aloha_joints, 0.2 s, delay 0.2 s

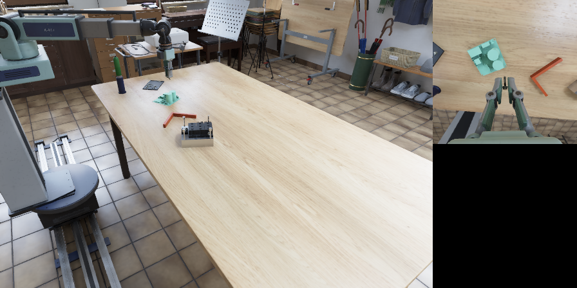R joints 28 89 115 113 1 -88 -38, 661 -325 936, 2 1 -100, 16 -99 0, 11. Torso joints 680. Base. Camera 110 -1648 1428, 45 70 -55, 84 -54 1
[0.493, 1.561, 0.115, 0.113, 0.016, -1.542, -0.655, 0.11, 0.680, 0.000, 0.000, 0.000]

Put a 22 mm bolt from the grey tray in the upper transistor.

[0.552, 1.558, 0.146, 0.145, -0.145, -1.652, -0.990, 0.08, 0.680, 0.000, 0.000, 0.000]
